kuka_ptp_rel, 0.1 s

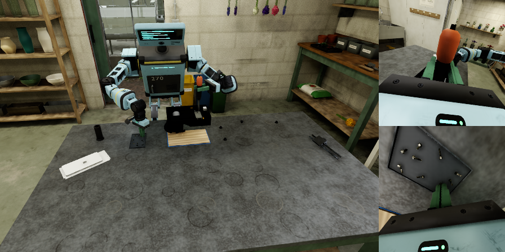R joints 111 25 -92 73 -97 82 92, 607 -162 775, 0 0 -100, -69 -72 0, 2. L joints 81 44 -27 91 -56 53 -53, 616 191 1082, 34 -94 1, -94 -34 0, 29. Torso joints 353. Base. Camera 1807 -1 1593, -84 10 -54, 12 99 0

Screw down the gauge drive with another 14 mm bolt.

R: GRIP(0.0)
L: GRIP(0.2)
